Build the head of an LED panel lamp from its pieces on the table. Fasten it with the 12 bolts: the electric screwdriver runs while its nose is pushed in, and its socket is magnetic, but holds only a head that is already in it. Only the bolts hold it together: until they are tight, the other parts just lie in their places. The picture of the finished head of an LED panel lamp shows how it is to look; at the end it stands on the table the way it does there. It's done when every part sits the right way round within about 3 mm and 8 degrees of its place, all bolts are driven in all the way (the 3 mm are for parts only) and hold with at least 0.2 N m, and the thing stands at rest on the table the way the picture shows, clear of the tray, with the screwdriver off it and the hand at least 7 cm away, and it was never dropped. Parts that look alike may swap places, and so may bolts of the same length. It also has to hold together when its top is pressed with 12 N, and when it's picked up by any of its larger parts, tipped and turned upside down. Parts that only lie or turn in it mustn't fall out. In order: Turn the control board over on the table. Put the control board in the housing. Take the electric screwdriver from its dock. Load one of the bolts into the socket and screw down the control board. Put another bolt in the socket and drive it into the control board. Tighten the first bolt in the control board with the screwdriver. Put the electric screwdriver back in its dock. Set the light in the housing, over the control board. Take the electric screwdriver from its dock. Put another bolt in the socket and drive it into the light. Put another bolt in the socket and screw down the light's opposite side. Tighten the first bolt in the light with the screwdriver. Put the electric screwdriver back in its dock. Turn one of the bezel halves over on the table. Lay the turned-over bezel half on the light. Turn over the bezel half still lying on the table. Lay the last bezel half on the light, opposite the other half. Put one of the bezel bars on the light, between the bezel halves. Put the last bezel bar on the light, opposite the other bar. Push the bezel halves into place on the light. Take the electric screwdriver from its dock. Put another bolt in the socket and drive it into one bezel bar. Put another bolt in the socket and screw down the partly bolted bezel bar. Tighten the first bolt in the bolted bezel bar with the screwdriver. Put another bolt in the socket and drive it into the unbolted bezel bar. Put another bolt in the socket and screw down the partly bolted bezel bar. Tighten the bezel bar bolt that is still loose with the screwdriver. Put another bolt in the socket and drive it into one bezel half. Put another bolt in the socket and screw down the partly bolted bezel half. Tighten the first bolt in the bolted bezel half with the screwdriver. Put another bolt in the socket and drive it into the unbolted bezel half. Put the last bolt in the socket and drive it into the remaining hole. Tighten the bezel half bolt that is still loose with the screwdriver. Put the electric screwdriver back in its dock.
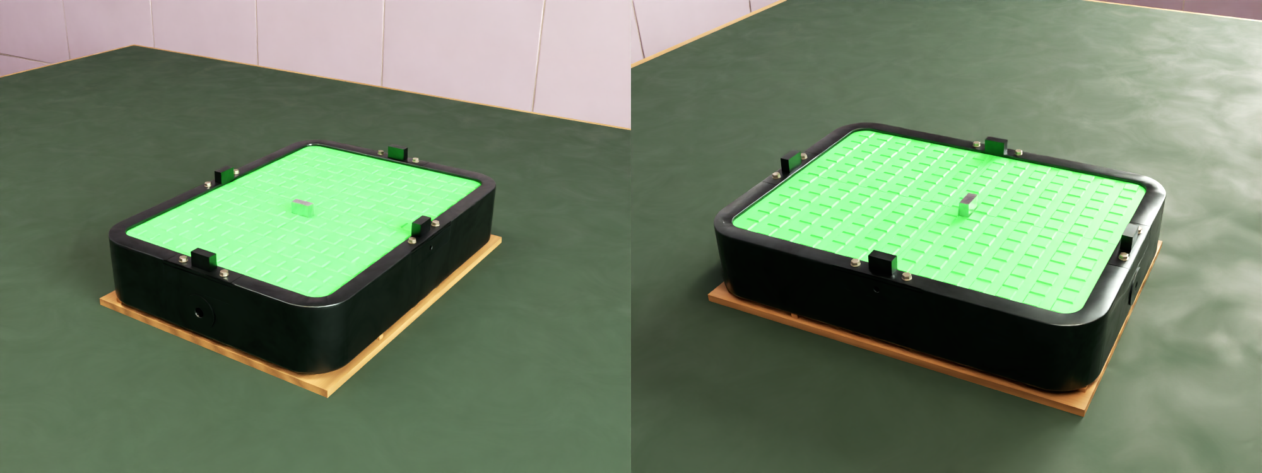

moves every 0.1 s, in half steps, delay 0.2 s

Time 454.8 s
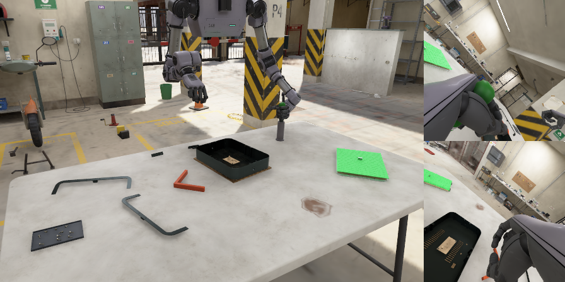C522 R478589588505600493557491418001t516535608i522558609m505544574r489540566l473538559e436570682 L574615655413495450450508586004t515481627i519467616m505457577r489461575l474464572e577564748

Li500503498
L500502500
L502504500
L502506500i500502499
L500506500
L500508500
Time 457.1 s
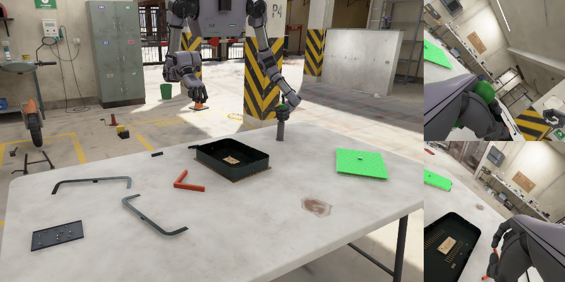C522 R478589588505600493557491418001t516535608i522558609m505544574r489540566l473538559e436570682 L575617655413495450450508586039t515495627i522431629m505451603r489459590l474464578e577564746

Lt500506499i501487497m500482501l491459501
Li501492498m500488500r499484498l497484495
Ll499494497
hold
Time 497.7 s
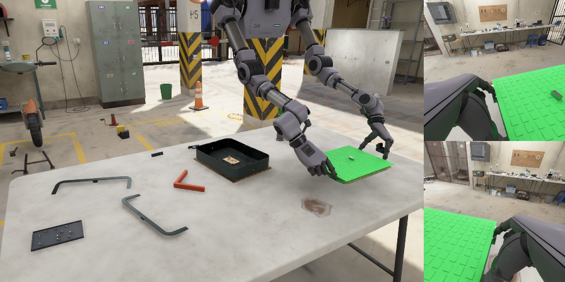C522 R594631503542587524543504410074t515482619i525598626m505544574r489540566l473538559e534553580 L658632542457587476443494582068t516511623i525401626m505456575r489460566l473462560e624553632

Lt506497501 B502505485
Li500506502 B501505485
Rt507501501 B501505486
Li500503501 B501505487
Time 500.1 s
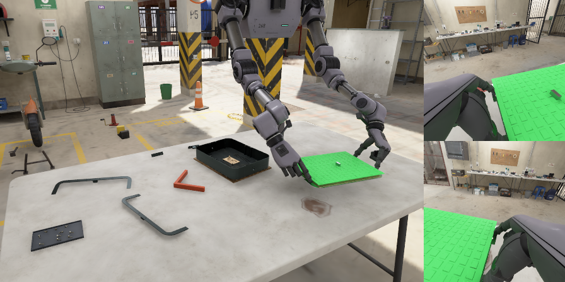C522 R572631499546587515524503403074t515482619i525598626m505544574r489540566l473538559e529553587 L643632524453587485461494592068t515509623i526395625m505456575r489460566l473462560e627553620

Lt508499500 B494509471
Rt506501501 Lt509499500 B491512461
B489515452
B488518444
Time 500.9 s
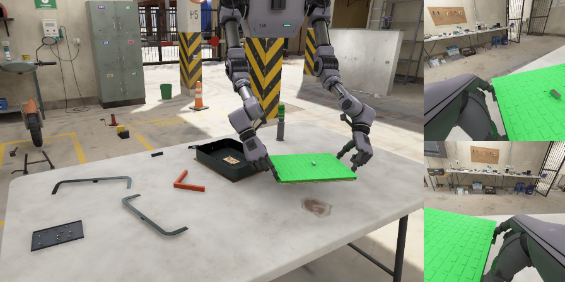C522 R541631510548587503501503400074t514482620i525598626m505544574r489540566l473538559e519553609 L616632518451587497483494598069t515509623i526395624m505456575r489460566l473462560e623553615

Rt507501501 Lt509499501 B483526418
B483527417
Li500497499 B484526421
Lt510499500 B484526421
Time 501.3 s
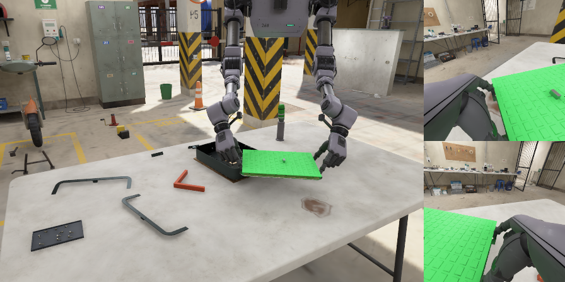C522 R514631529548587492477504403073t514483620i525598626m505544574r489540566l473538559e516553630 L589632519451587509507494600069t515509623i526395624m505456575r489460566l473462560e618553611

B484524425
B485522431
Lt510498501 B487520437
Lt510498501i500498499 B488517444
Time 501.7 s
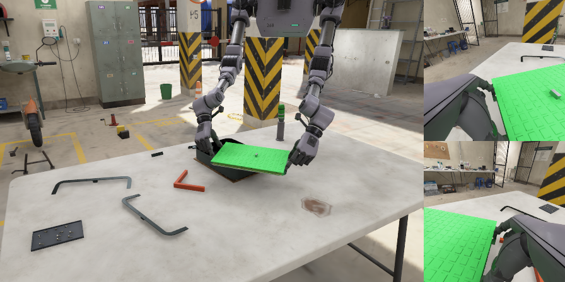C522 R493631553545587481455504411073t514483620i525598626m505544574r489540566l473538559e517553650 L563632526455587520530494595068t515509623i526395624m505456575r489460566l473462560e613553609

Li500499499 B489515451
Lt509498500i500499499 B491512461
Lt509499500i500501501 B494510470
Li500503501 B496506481
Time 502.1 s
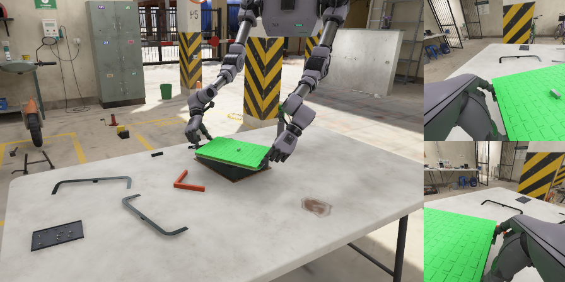C522 R481631572541587475442504419073t514483620i525598626m505544574r489540566l473538559e521553663 L546632535458587526545494589068t516509623i526396624m505456575r489460566l473462560e609553608

Li499504501 B498503491
Li500502500
Li499503501
Li499504502
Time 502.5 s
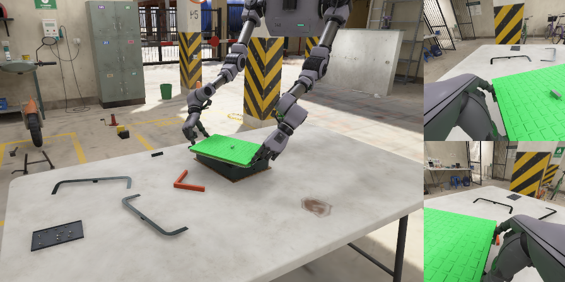C522 R479631578540587473438504422073t514482620i525598626m505544574r489540566l473538559e522553666 L542632537460587528549494587068t516510623i525399625m505456575r489460566l473462560e609553608

Li499505502
Li500503501
Lt509497501i500502500
hold
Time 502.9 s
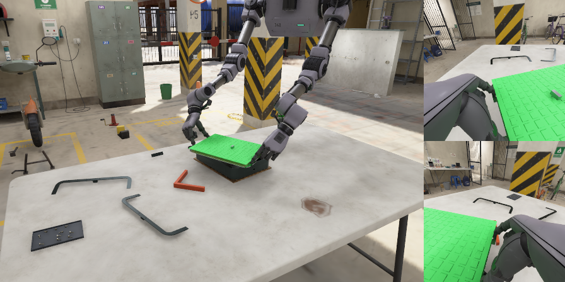C522 R479631578540588473438504422073t514482620i525598626m505544574r489540566l473538559e522553666 L542632537459587528549495587068t516511623i525400626m505456575r489460566l473462560e609553608

Li500499499
Lt508496501i500497499
Li501495498
R500500500500500500500 L500500500500500500500i501494498
Li501494498
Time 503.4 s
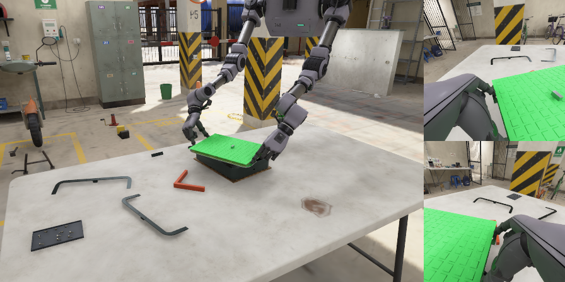C522 R479631578540588473438504422073t514482620i525597626m505544574r489540566l473538559e522553666 L542632537459587528549495587069t516512623i525401626m505456575r489460566l473462560e609553608

L496498501t506497501i501494498
R506496501500502500500i500498500 L491494502500502502500t504497501i501494498
R507494512500504500500t503501500i500499500 L490494506500504502500i501494498
R513496524500506498500i500501500 L491494510500506500500t503499500i501494498
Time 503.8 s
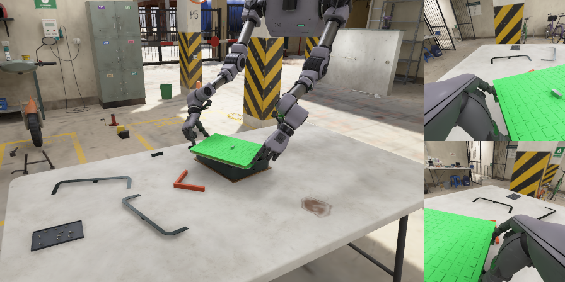C522 R478631579539588473438504422071t517482620i525592627m505544574r489540566l473538559e522554667 L542632537460587528550495587067t518509624i526397625m505456575r489460566l473462560e609553608

R513494532499510498500t502501500 L487492518500508500500t503499500
R517494541498514500500t501501501 L485490519500510502500
R521494550498516500500 L486490523500514502500t503498500
R525492558498516500500t501500500i500500499 L486490525500516502500i500500499
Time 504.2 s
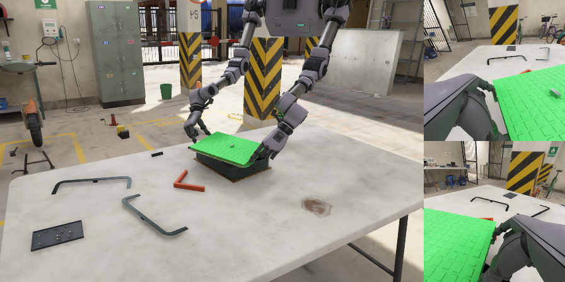C522 R480630586538588470432504426071t517483620i525594627m505544574r489540566l473538559e529562676 L541631540462587530555496583068t517507624i526392624m505456575r489460566l473462560e609554610

R524490561498518500500t501500500 L481488526500518502500t503499501i500501500
R524490563498518500500i500501500 L480488530502518500500t503499501
R525490560498518500500t500501500 L480490530502518500500i499504502
R522490553498516500500i500499501 L483490529500516500500t503501499
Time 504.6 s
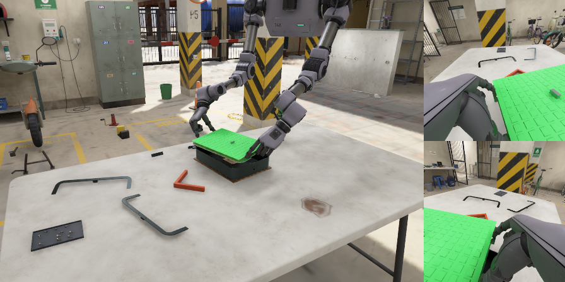C522 R485629599533588465423504436071t516484620i525595626m505544574r489540566l473538559e540569691 L539629546466587534565496576067t516507624i526393623m505456575r489460566l473462560e609555611

R520490546498514500500i500499500 L484488525500514502500i500503501
R517492541498512500500 L484492525502512500500i500503500
R513494530498510500500t500500501 L485492519502510500500
R507494514t501500500i500501500 Lt504500500i500498499
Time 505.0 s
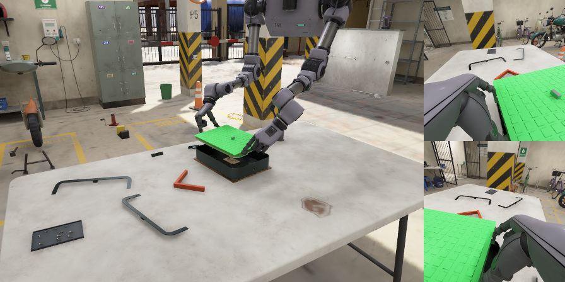C522 R489627610529587461417503445070t515484620i525595627m505544574r489540566l473538559e549571702 L537628551469588537573497569066t515508623i526398626m505456575r489460566l473462560e608556613

Rt500501502i501507499 L500498500500502500500t499503500i501495498
R500500500t500503502i501509498 Lt497504500
Ri501507498
hold
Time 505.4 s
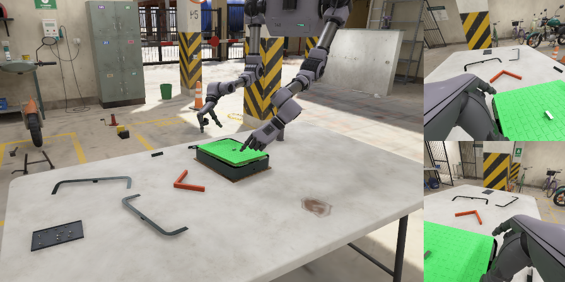C522 R490627612529587460416503446071t516486622i526602626m505544574r489540566l473538559e551571704 L536627552470587538574497567069t516511623i525400626m505456575r489460566l473462560e608555613

hold
Lt499500500
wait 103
R500498500 L500498500
R500488500e500488500 L500488500e500488500
R500476500e500474500 L500476500e500474500
R500468500e500466500 L498468500e499466498
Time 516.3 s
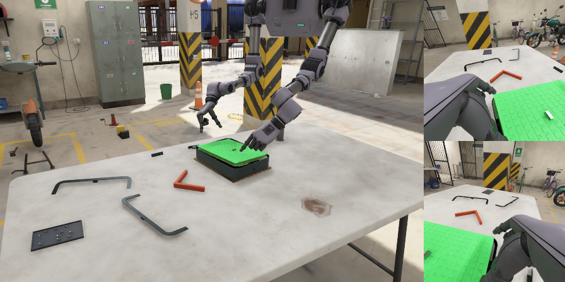C522 R489626612529587460416503446071t516487623i526603625m505544574r489540566l473538559e551571704 L536627552470587538574496567069t515512623i525400626m505456575r489460566l473462560e608555613

R500474500e500472500 L500474500e500472500
hold
hold
L500500500
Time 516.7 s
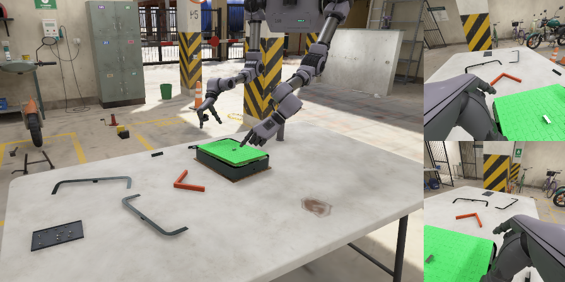C522 R489620612529587460416503446071t516487623i526603625m505544574r489540566l473538559e551565704 L536621552470587538574497567069t515512623i525400626m505456575r489460566l473462560e608549613

hold
hold
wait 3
R500500502500498502500t500506502i500497501 L502498500
R497502503501496502500t499510502i499494501 L508496500498500500500
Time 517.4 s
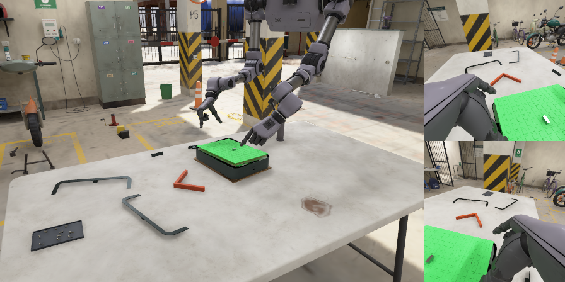C522 R489620612529587460416503446071t516487623i526603625m505544574r489540566l473538559e551565704 L536621552470587538574496567069t515512623i525400626m505456575r489460566l473462560e608549613

R493502511503492505500t499512501i499491500 L523490499497500497500
R489504518504486507500t499511499i499491499 L540484497495498497500
R485508527507480512500t500510495i499491496 L556474499491496496500
R481510535509476514500t500509491i499491492 L572466501489496493500
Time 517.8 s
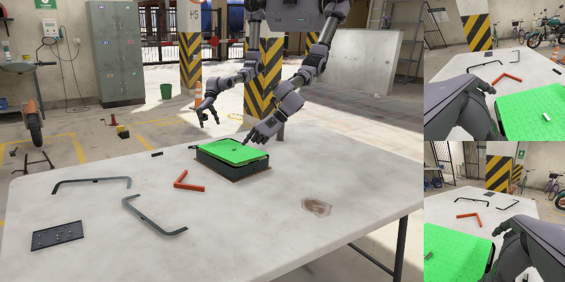C522 R488621614528589463419501441052t515501624i525593626m505544574r489540566l473538559e549565705 L540619552471589536574497567069t515512623i525400626m505456575r489460566l473462560e611553617

R478512538510472517500t501509487i500491488 L580458503490496491500
R478512538510470517500t500509489i499491488 L579458507488496491500
R478510538510468517500t500510493i499491492 L582456512486496490500
R480512540510470517500t500510497i499491497 L584456518486498490500
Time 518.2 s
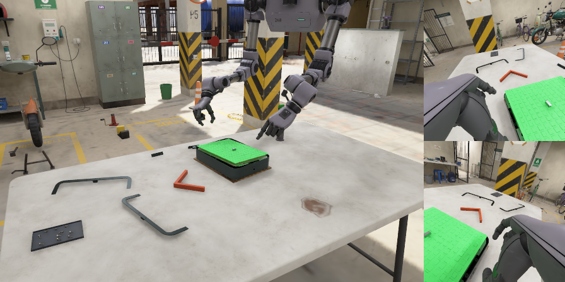C522 R484624622523594475432497426032t516514611i524579613m505544574r489540566l473538559e543565711 L556610551475593526571499570069t515512623i525400626m505456575r489460566l473462560e622560627

R477512542510470519500t500503499i500497499m500500499 L588456519486498490500
R480512540510470519500t500502499i500498499m500500498r500500498l500500499 L586456521486498490500
R477512542510468519500i500498499m500500497r500500497l500500498 L582454526486498490500
R480512540510470517500m500500497l500500498 L578452533484498488500
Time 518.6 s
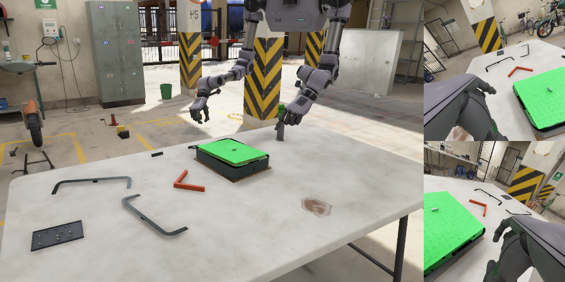C522 R479626631514598486451495413021t515521608i523572609m505544573r489540565l473538559e537564717 L575601555481597515570503572069t515512623i525400626m505456575r489460566l473462560e636564637

R478512538510470517500t500501500m500500497r500501498l500500498 L577452537484498488500
R478512538510470517500t500501500i500499500 L578454542484498488500
R478512540512470517500t500501500l500500499 L578452542484498488500
R480512538510472517500t500501500i500499500r500500499 L570456542484498490500
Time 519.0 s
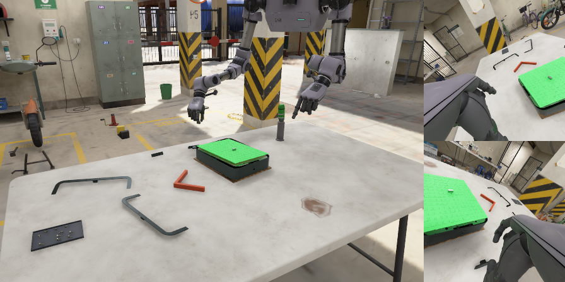C522 R474629640503600496473497404019t516523608i523570609m505544570r489541562l473538556e532563722 L592591562489599503569506572069t515512623i525400626m505456575r489460566l473462560e649565647

R485510529507476514500t500501500i500499500 L556464532487500493500
R494506515504488507500t500501500i500499500 L527482517
Rt500501500i500499500 L506494501499500498500
Rt500501500i500499500 L499500498
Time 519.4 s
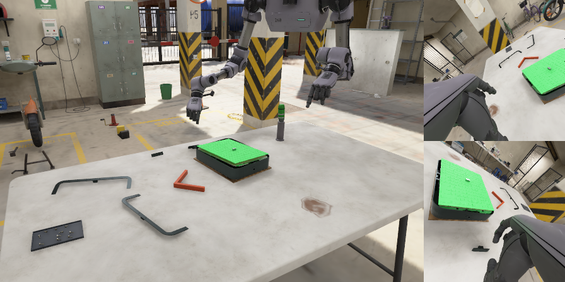C522 R471631647494600502489501401017t516524608i523568609m505544570r489541561l473538556e529562725 L604583568493600494569509572069t515512623i525400626m505456575r489460566l473462560e660564655

Rt500501500i500499500
R500500500t500501500i500499500
Rt500501500i500499500
Rt500501500i500499500 B500500502
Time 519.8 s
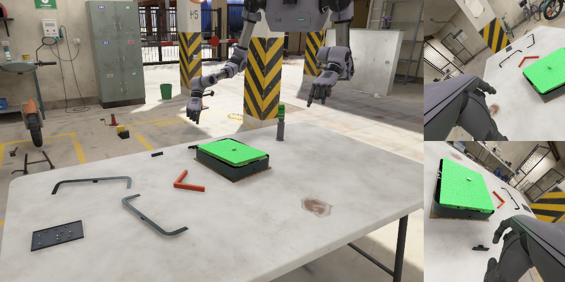C522 R471631646494600502489501401015t516525608i523567609m505544570r489541561l473538556e529562725 L604583568494600493569509572069t515512623i525400626m505456575r489460566l473462560e660564655

Rt500501500i500499500 B500500513
Rt500501500 B500500530
Rt500501500i500499500 B500499548
Rt500501500 B499499559
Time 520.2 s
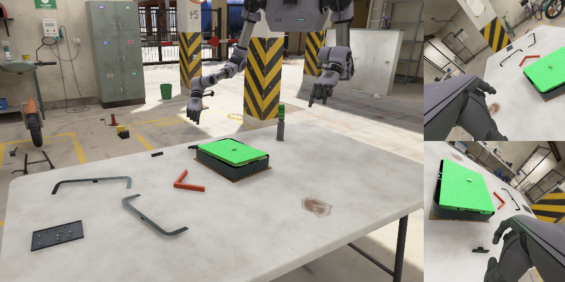C522 R472631641494600502493501400014t516526608i523566609m505544570r489541561l473538556e528562722 L608583568494600493566509575069t515512623i525400626m505456575r489460566l473462560e661564657

Rt500501500i500499500 B499499565
Rt500501500 B500500562
Ri500499500 B500500553
Rt500501499 B500499540
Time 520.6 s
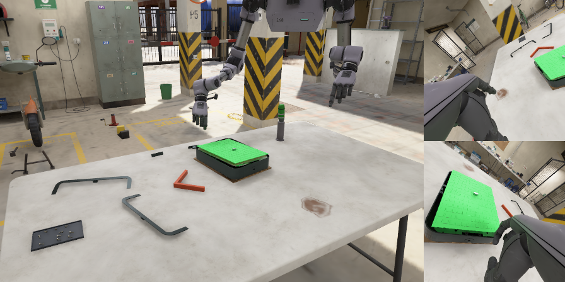C522 R483631619494600501511501401012t516527608i523565609m505544570r489541561l473538556e523562708 L630583572496600492551509586069t515512623i525400626m505456575r489460566l473462560e666564669

Ri500499500 B500499524
Rt500501500 B500500512
Ri500499500 B500500517
Rt500501500 B499500533
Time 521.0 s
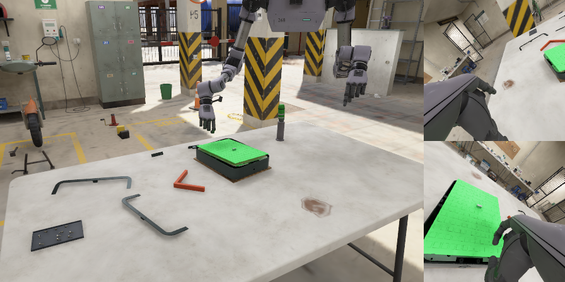C522 R489631609493600500520501402010t516528607i522564609m505544570r489541561l473538556e521562701 L640583575496600492543509590069t515512623i525400626m505456575r489460566l473462560e667564674

Rt500501500i500499500 B499500550
Rt500501500 B499499561
Rt500501500 B500499564
Rt500501500i500499500 B500499562
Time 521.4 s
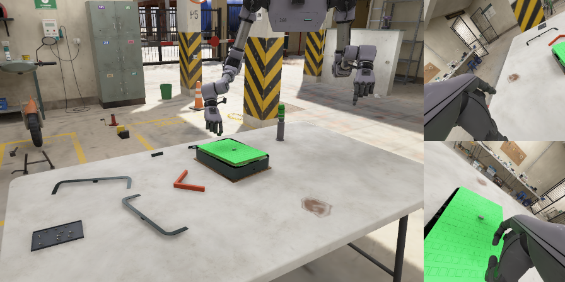C522 R501631595494600499532501405009t516529608i522563609m505544570r489541561l473538556e520562691 L654583581497600492531509595069t515512623i525400626m505456575r489460566l473462560e668564683

B500500551
Rt500501500 B499500537
Ri500499500 B499500519
Rt499499501i500501501m500500503r500499503l500500502
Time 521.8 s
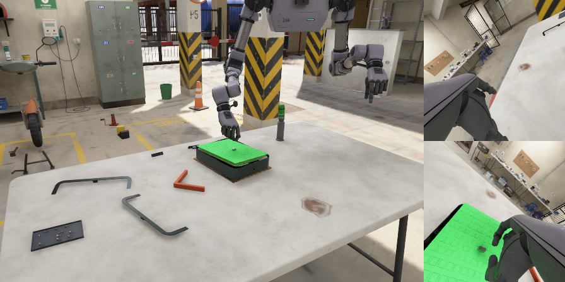C522 R517631580494600498547501412008t516530608i522562608m505544570r489541561l473538556e521562678 L670583590499600491516509598069t515512623i525400626m505456575r489460566l473462560e668564694

Rt499500501i500501501m500500505r500499505l500499504
hold
hold
hold
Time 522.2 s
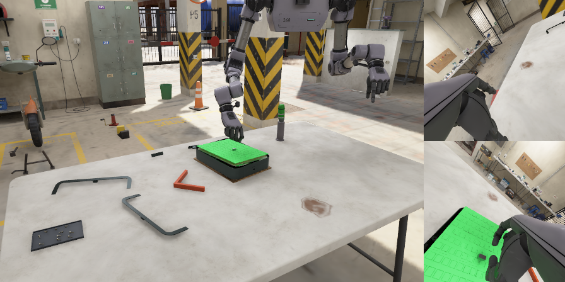C522 R517631580494600498547501412008t515530609i522563609m505544574r489540566l473537560e521562678 L671583591499600491515509598069t515512623i525400626m505456575r489460566l473462560e668564694

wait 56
R500506500
R500514500
R502526499
R503536497
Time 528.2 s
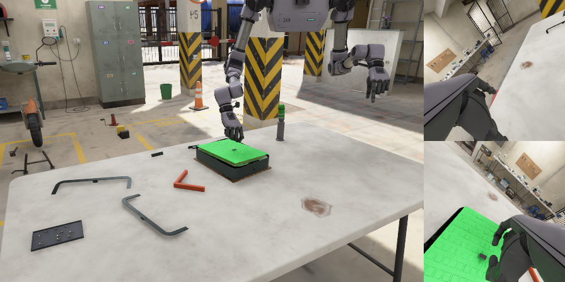C522 R517632580494600498547501412008t515531609i522563609m505544574r489540566l473537560e521562677 L671583591499600491515509598069t515512623i525400626m505456575r489460566l473462560e668564694

R501538496
R500534498
R500528500
R500520500
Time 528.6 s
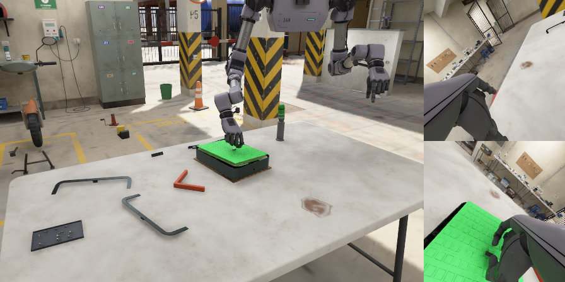C522 R518640579494600498547501412008t515531609i522563609m505544574r489540566l473537560e523562674 L671583591499600491515509598069t515512623i525400626m505456575r489460566l473462560e668564694

R498510500
R498506500
hold
hold
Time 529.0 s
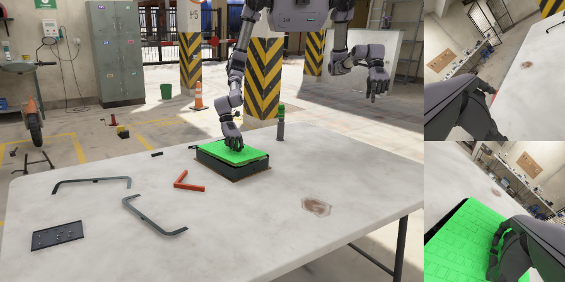C522 R517643579494600498547501412008t515531609i522563609m505544574r489540566l473537560e524563673 L671583591499600491515509598069t515512623i525400626m505456575r489460566l473462560e668564694

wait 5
R500502502
hold
R500502500
hold
hold
hold
hold
Ri500500501
Rt501499500
hold
hold
hold
Rt499501500
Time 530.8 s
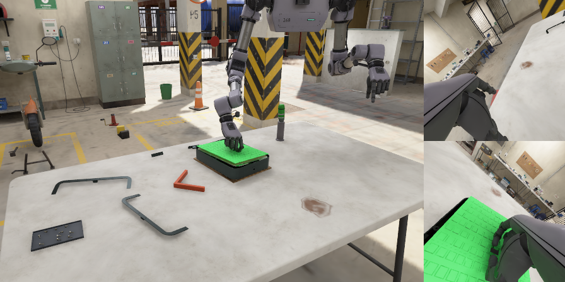C522 R518643579494600498547501412008t516530609i522562609m505544574r489540566l473537560e524563672 L671583591499600491515509598069t515512623i525400626m505456575r489460566l473462560e668564694

Rt500504500i500497501
Rt500502499i500498499l500500499
R500504502t501504498i500496498m500500498r500500498l500500498
Rt501507497i500494497m500500497r500500497l500500497
Rt500506498m500500497r500500497
Rm500500497r500500497l500500497
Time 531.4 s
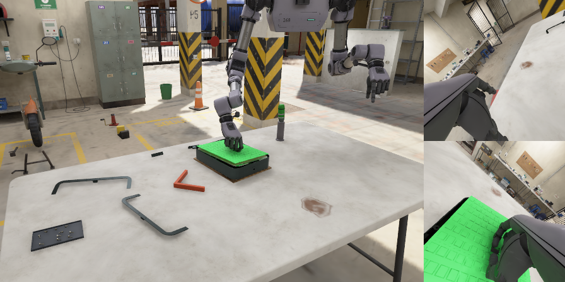C522 R517644579494600498547501412001t516535607i522557607m505544573r489540564l473537558e524563672 L671583591499600491515509598069t515512623i525400626m505456575r489460566l473462560e668564694

Rt500504500i500498500m500500497r500500497
Ri500497500m500500497r500500497l500500498
Rt501504499m500500497r500500497l500500498
Rt501505499i500496499m500500497r500501497l500501498
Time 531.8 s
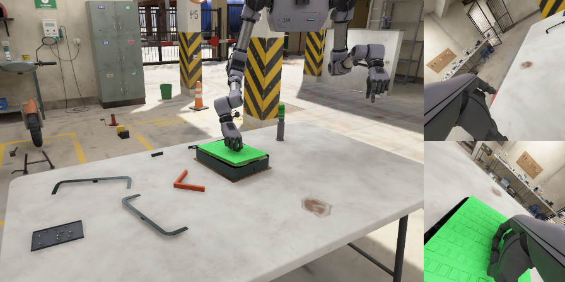C522 R517643580494600498547501412000t516536607i522555608m505544569r489540561l473537555e524563673 L671583591499600491515509598069t515512623i525400626m505456575r489460566l473462560e668564694

Rt501506498m500500497l500501498
Rm500500497r500501498
Rm500500497r500501498l500501499
Ri500496498m500501498l500501499
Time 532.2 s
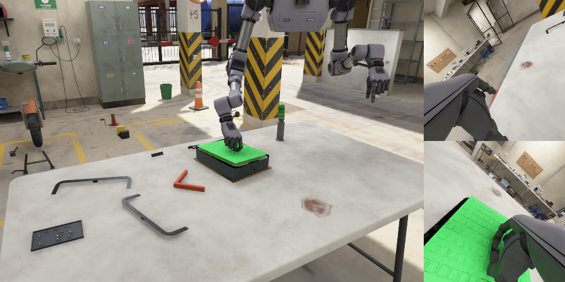C522 R517643579494600498547501412000t516536607i522555608m505544565r488541557l473538553e524563673 L671583591499600491515509598069t515512623i525400626m505456575r489460566l473462560e668564694

Rr500502499
Rl500501499
hold
Rl500501499
hold
hold
hold
hold
hold
hold
R500504498
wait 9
Rt501511496i499491495m500500501r500499501l500500501
Rt503518492i499486491
Rt503520490i499484489
hold
Rm500500499
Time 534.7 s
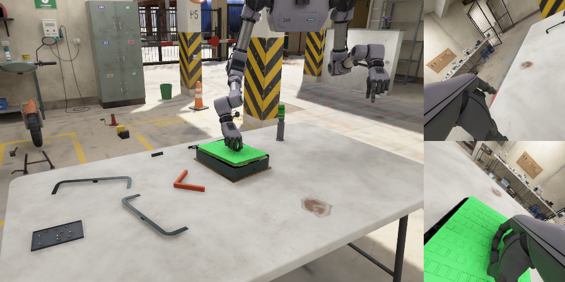C522 R517643579494600498547501412000t516537607i522555608m505545563r488543556l472540551e524563673 L671583591499600491515509598069t515512623i525400626m505456575r489460566l473462560e668564694

Ri499483488r500501499l500500499
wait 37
R500502498502502500500
R500500498
R500498498504500499500
R499496498t504519490i499483487
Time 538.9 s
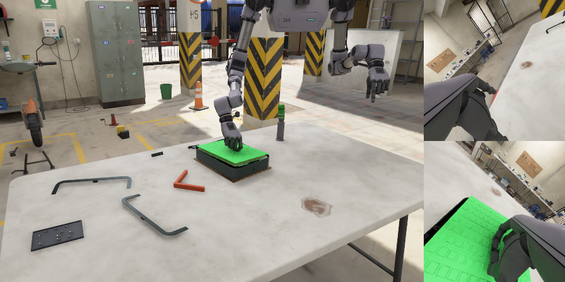C522 R517643579494600498547501412000t516537607i522555608m505545563r488543556l472540550e524563673 L671583591499600491515509598069t515512623i525400626m505456575r489460566l473462560e668564694

R499494496504500499500
R499492496
R499490496504498499500
R499490498i499482486
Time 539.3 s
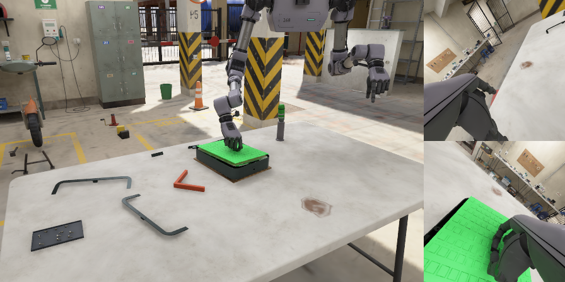C522 R517643579495600501547503412000t516537608i522555609m505545563r488543556l472540550e524562671 L671583591499600491515509598069t515512623i525400626m505456575r489460566l473462560e668564694

R499488498504500499500
R498488500
R499490498504500501500
R499492498504500501500
